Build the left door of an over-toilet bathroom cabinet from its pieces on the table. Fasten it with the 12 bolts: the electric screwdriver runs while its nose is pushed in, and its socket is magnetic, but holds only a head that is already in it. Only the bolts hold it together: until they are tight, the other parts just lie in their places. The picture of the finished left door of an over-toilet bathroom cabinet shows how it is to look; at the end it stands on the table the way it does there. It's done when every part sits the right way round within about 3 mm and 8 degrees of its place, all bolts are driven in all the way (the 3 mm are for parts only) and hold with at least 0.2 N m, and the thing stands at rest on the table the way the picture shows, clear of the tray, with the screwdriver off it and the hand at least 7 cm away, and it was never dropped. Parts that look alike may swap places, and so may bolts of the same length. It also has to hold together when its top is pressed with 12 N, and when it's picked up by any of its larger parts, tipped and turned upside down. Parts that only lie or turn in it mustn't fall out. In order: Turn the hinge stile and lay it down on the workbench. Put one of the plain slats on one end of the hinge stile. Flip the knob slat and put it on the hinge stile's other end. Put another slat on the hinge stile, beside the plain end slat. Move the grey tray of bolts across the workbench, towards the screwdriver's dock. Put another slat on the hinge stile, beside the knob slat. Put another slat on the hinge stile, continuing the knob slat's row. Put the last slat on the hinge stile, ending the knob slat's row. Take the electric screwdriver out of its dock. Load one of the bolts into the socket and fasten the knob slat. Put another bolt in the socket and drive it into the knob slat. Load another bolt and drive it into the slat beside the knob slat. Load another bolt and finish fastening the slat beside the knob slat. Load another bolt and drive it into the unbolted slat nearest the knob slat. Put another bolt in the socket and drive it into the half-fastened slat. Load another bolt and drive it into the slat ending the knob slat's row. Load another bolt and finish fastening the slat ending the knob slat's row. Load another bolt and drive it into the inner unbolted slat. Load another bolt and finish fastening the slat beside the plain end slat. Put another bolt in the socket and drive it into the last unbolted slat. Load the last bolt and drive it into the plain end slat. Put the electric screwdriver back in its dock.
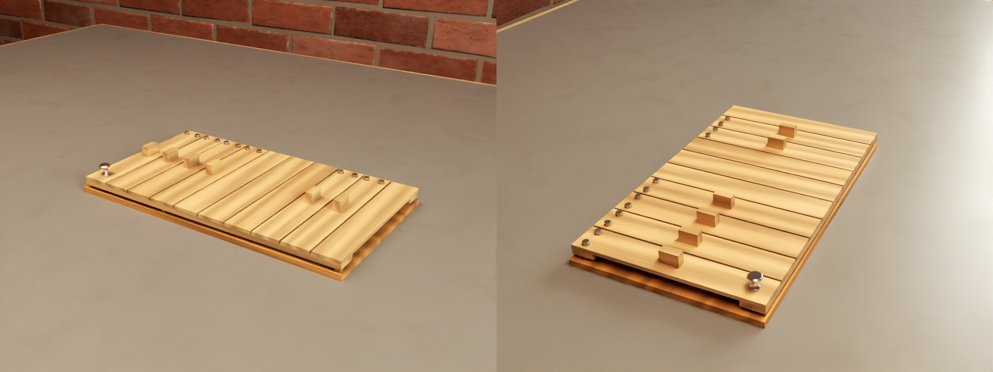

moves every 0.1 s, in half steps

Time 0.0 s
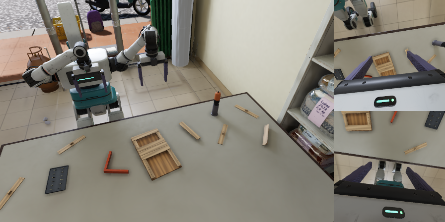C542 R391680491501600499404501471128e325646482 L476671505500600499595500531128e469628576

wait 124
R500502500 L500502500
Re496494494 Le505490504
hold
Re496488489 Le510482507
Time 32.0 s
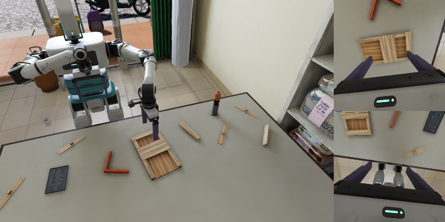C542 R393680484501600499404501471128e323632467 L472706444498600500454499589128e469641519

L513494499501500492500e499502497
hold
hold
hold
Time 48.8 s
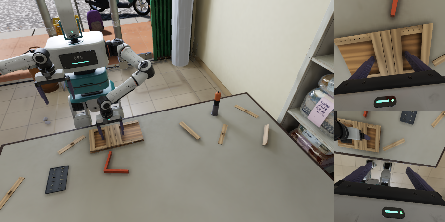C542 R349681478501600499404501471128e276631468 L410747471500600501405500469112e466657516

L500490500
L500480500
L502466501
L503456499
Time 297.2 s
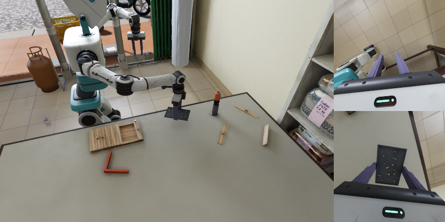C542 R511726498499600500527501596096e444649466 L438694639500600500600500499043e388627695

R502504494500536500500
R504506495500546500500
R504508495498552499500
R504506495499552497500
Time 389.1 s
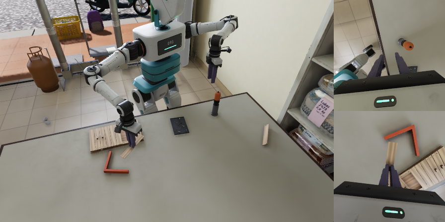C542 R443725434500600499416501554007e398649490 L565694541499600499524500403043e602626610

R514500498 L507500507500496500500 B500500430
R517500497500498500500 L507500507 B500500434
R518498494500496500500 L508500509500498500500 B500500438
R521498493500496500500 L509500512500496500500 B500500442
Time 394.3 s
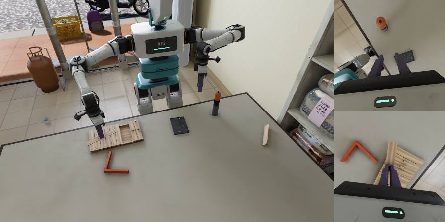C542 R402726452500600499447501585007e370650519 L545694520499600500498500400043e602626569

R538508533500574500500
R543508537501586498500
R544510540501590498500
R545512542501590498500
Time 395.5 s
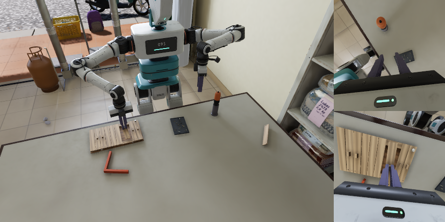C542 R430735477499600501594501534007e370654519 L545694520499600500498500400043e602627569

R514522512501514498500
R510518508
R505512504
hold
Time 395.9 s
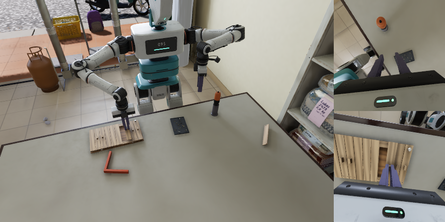C542 R432738479500600501596500528007e371656519 L545694520499600500498500400043e602627569

hold
R500500500
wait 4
R500500500499500502500
hold
hold
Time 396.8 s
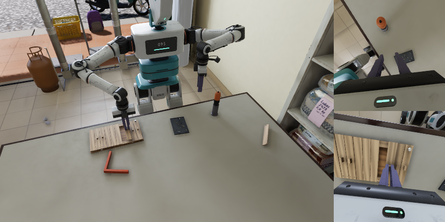C542 R432739479499600501596501528007e371656519 L545694520499600500498500400043e602627569

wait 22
R500502500
R499508502
R501516503
R502524501
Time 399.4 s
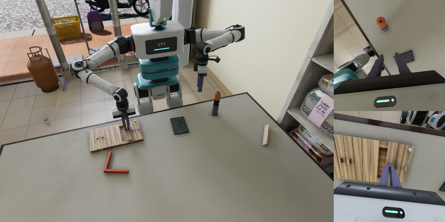C542 R432740479499600501596501528007e371656519 L545694520499600500498500400043e602627569

R502524501
R500518500
R500510500498498499500
R500508500
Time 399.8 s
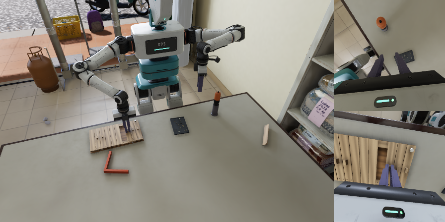C542 R432744479499600500596501529007e372658518 L545694520499600500498500400043e602627569

hold
hold
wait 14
R500504500500500500514
R500504500500500500507
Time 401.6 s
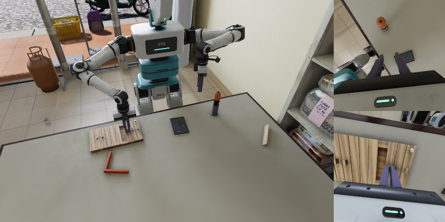C542 R432744479499600501596501529007e372658518 L545694520499600500498500400043e602627569

R500502500
R501502503
R499496502
R499486502
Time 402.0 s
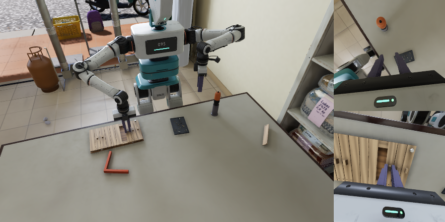C542 R432744479499600501596501529014e371658518 L545694520499600500498500400043e602627569

R500470500
R501454498
R501448498
R501460498
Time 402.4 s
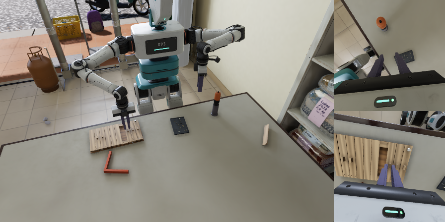C542 R432735479499600500596501529014e370655519 L545694520499600500498500400043e602627569

R501476498
R500490500
hold
hold
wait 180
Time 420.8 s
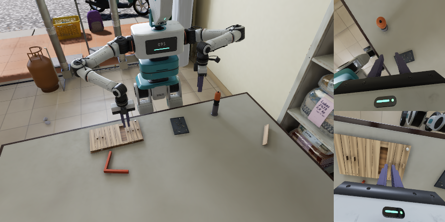C542 R432732479499600501596501529014e370654519 L545694520499600500498500400043e602627569

R507500505
R514498514
R528494527
R542490539
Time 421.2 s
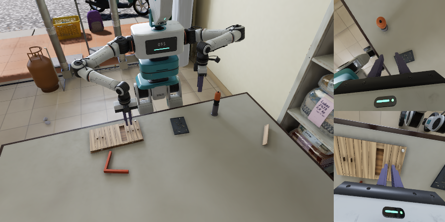C542 R436732482499600501596501529014e371654518 L545694520499600500498500400043e602627569

R554484552
R563480563e524494479
R566480566
R566482566
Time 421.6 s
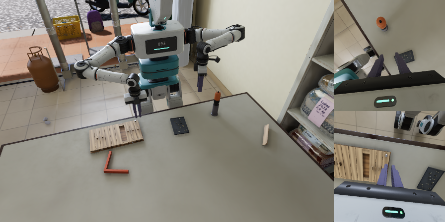C542 R449728495499600500596501529014e377654514 L545693520499600500498500400043e602627569

R565484563
R565482563
R561484557
R552488547
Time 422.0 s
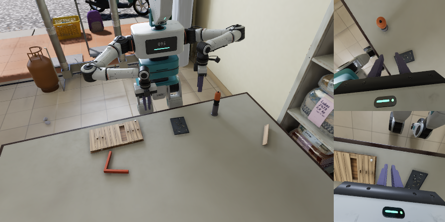C542 R464724510499600500596501529014e388655507 L545694520499600500498500400043e602627569

R537492537e540496482
R524496525
R512498513
R504500506
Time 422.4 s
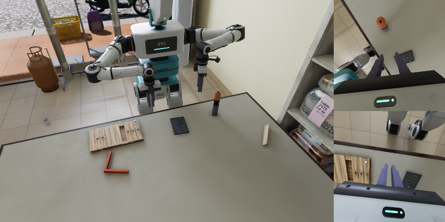C542 R469723514499600500596501529014e395655504 L545694520499600500498500400043e602627569

hold
R500500500
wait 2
B500500501
R503500499 L504500502 B500500505
R507500499500498500500 L508500506500498500500 B500500512
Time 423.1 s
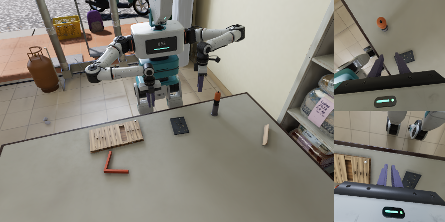C542 R469723514499600501596501530014e395655504 L546694520499600500498500400043e603627570

R513500499500496500500 L512500512500496500500 B500500519
R518500499500494500500 L516500513500494500500 B500500525
R520500500500494500500 L516500514500494500500 B500500531
R517500501500494500500 L515500516500494500500 B500500537
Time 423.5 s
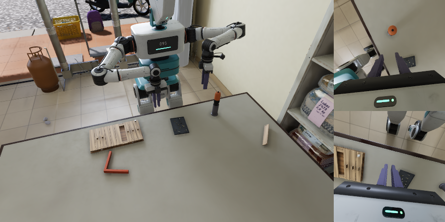C542 R480723514499600501592501540014e407655497 L555694529499600499510500400043e607627583

R517500502500494500500 L514500516500494500500 B500500543
R518500501500496500500 L514500517500494500500 B500500549
R518500501500496500500 L514500515 B500500554
R517498504498494499500 L512500515500496500500 B500500559
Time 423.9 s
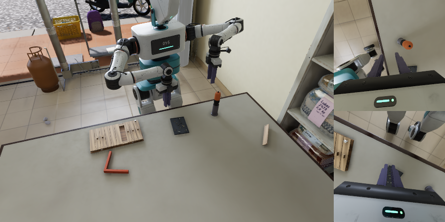C542 R494723516499600501584501554014e427655487 L566694542499600499526499403043e610628608

R514498505 L510500514500494500500 B500500563
R512500504500496500500 L506500515 B500500568
R511500502500496500500 L507500514500496500500 B500500571
R511500505500496500500 L506500514 B500500574
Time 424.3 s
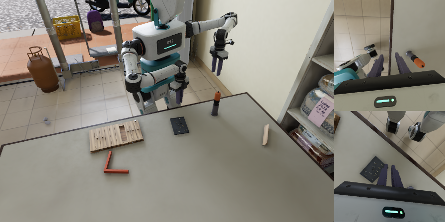C542 R517723523499600500567501574014e456655480 L579694568500600499550499414043e606629639

R510500505 L502500511503498500500 B500500577
R507500505500498500500 L502500509503496500500 B500500580
R505500504500496500500 L503500508 B500500581
R505500504 L501500509 B500500582
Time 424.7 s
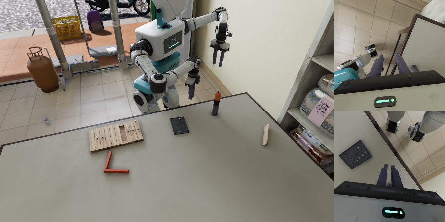C542 R535723535498600500548501588014e488655480 L585694593500600500569500428043e594629671

B500500583
R502500504 L500500504500498500500 B500500584
B500500583
R500500500 B500500582
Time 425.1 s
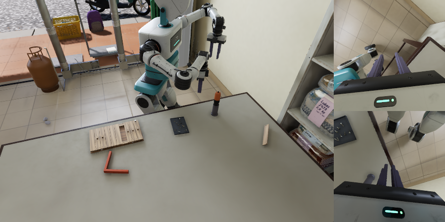C542 R553723555498600499520501598014e520655488 L584694625500600499587500451043e572630700

L500500498 B500500581
R499500496 L501500496500502500500 B500500579
R498500496 L501500494 B500500576
R498500494500502500500 L502500492500502500500 B500500573
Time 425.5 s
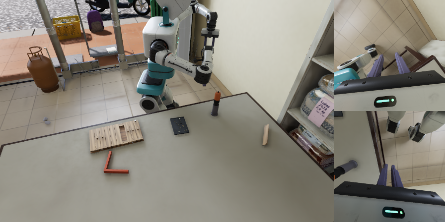C542 R561723572499600499498501600014e547655501 L577694647500600499596500470043e547630720

R498500492 L504498492 B500500570
R496500492502502498500 L505498490500502500500 B500500567
R497500492502504498500 L505500491500504500500 B500500563
R498500489500504500500 L508500489500504500500 B500500558
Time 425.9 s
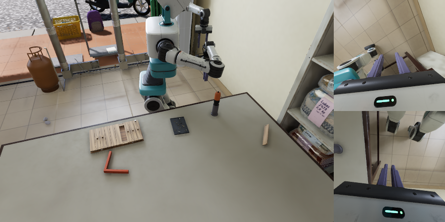C542 R566723591499600500477500597014e566655516 L565694668500600499600500492043e523629730

R499500487500504500500 L509500488500504500500 B500500552
R498500485500504500500 L510500486500504500500 B500500547
R498500485500504500500 L511500484500504500500 B500500542
R499500485500504500500 L513500487500506500500 B500500536
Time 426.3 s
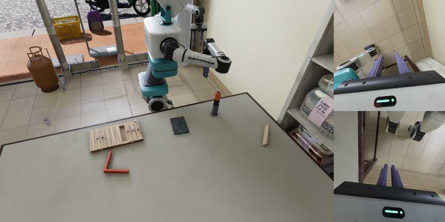C542 R567723601499600499466500594014e577655527 L557694677500600499600500504043e508629734

R499500485500506500500 L514500486500506500500 B500500530
R500500483500506500500 L513500484501504498500 B500500523
R499500482500506500500 L513500484503506499500 B500500517
R499500482500506500500 L516500485502506501500 B500500511
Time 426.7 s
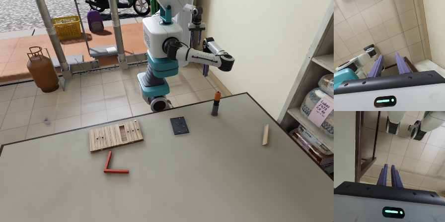C542 R567723605500600499463500593014e582655531 L555694680501600500600499507043e502628734

R500500480500506500500 L516500485499506502500
R500500482499504502500 L514500484500506500500
R500500487499504502500 L510500487
R501500494 L505500494500502500500
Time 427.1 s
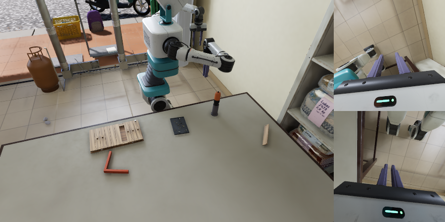C542 R567723602499600499466500594014e581655528 L557694678500600500600500504043e505627732

R502500496 L504500497
R501500498
L500500500
hold
hold
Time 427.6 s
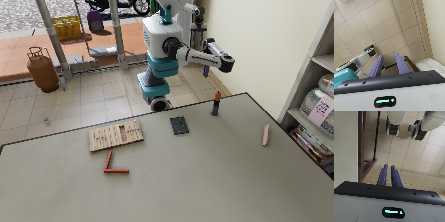C542 R567723601499600499466500594014e581655527 L558694677500600500600500503043e506627732

hold
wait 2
B502500500
B508500499
B517500499
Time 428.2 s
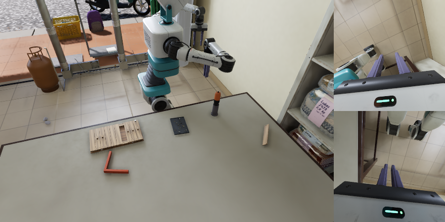C542 R569722602499600499466501594014e583655528 L560693678500600500600500503043e507627732

R503502499 L504502500 B526500498
L505502498 B535500497
R501500498 B542500496
R501500498 L503500499500502500500 B549500496
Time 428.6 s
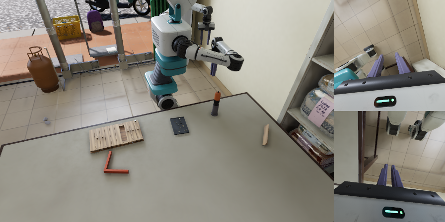C542 R585722606499600499467500594014e595655531 L576694682500600500600500502043e522627736

R501500498500502500500 L503500499 B554500496
B559500495
B564499495
R501502498 L501502498 B567499495
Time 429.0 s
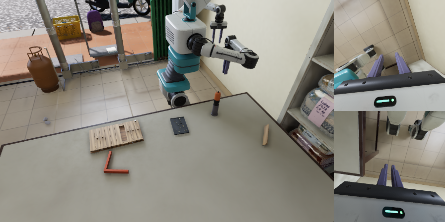C542 R610722612499600499469501595014e619655537 L603693689501600500600499500043e549627744

R501502498 L503502499 B568500495
B568500494
B568500494
B566499495
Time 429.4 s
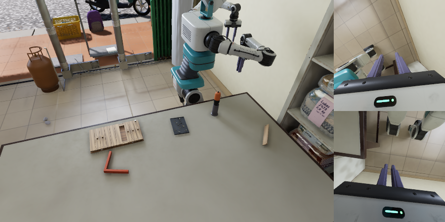C542 R639723620499600499471500596014e646655544 L634694696500600500600500498043e581627752

B563499495
B559500495
B554500495
R499500502 L497500501 B548500496
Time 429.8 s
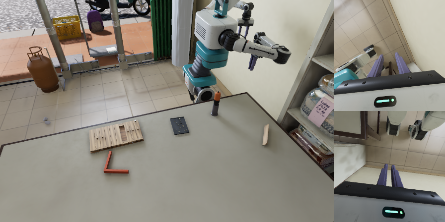C542 R664723625499600499472501596014e671655550 L659694702500600500600500496043e608627759

B541500497
R499498502 L497498501 B533500498
B525500498
L497498501 B517500498
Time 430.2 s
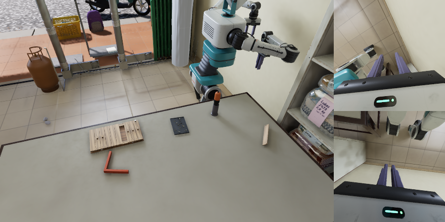C542 R677723629499600499473501596014e685655554 L673694705500600500600500496043e623627763

R498500499500498500500 L497500501500498500500 B508500499
L498500499 B502500495
R497500492500502500500 L503498493500502500500 B499500483
R497500480500508500500 L514498480500508500500 B500500468
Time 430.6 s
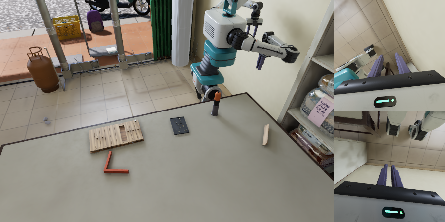C542 R677723625499600499477501597014e685655552 L676694702500600499600500491043e629627762

R497500467500510500500 L523500468500510500500 B500500454
R495500465500512500500 L524500462500512500500 B500500443
R491500468500510500500 L519500464500510500500 B500500436
R490500475500508500500 L513500470500508498500 B501500431
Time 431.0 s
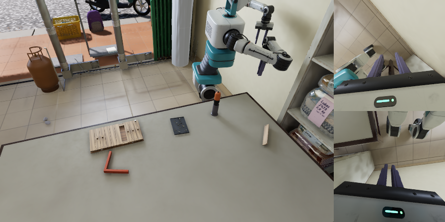C542 R670723602499600500503501600014e664655530 L690694676499600500594500466043e654627747

R491500482500506500500 L508500479500506498500 B501500429
R495500489500504500500 L504500486500504500500 B500500432
R500500500500500500500 L500500498 B500500438
R504500508500496500500 L498500512500498500500 B500500447
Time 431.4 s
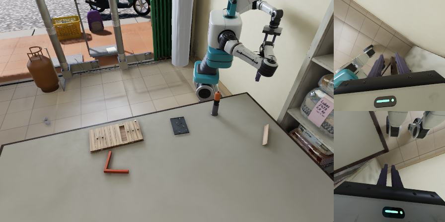C542 R661723585499600500525500597014e637655515 L696694653500600500584500446043e677627728

R510500516500494500500 L496500524500494498500 B500500459
R515500523500492500500 L496500534498490498500 B500500473
R521500528498490500500 L496500543498488500500 B500500487
R523500530498488500500 L495500545500488502500
